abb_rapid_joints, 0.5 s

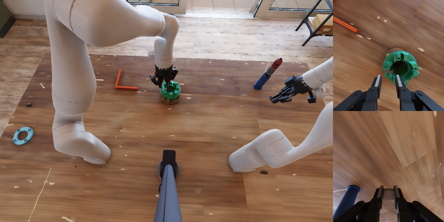R joints -62 33 -26 110 -1 52 97, 353 -515 116, 0 33 -95, -84 52 18, 23. L joints 64 30 33 103 -20 53 -49, 387 41 148, 0 0 -100, 46 -89 0, 30. Camera -97 3 806, 45 2 -89, 5 -100 0
T_ROB_R: MoveAbsJ [-62.2,32.9,-25.6,109.8,-1.4,52.2,96.9], vmax, fine, tool0;
T_ROB_R: g_MoveTo 22.6;
T_ROB_L: MoveAbsJ [63.7,30.0,32.9,102.9,-20.1,53.2,-49.4], vmax, fine, tool0;
T_ROB_L: g_MoveTo 29.8;

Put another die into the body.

T_ROB_R: MoveAbsJ [-61.1,30.2,-35.5,119.0,-9.3,49.2,101.5], vmax, fine, tool0;
T_ROB_R: g_MoveTo 12.9;
T_ROB_L: MoveAbsJ [62.0,28.3,32.7,104.0,-25.0,51.9,-52.0], vmax, fine, tool0;
T_ROB_L: g_MoveTo 36.9;
